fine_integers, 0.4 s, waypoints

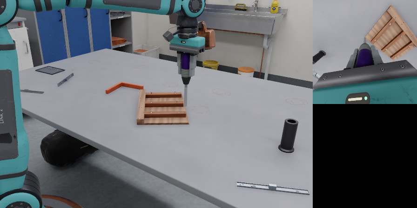R 655 -90 213, 0 -1 -100, -33 94 -1, 35. Base. Camera 40 -858 526, 49 77 -41, 84 -54 -1
65473,-9049,21300,-5331,30938,-106,3460,0,0,0

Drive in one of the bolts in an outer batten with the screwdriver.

60427,105,19844,-12590,28771,-43,2462,1,3,0
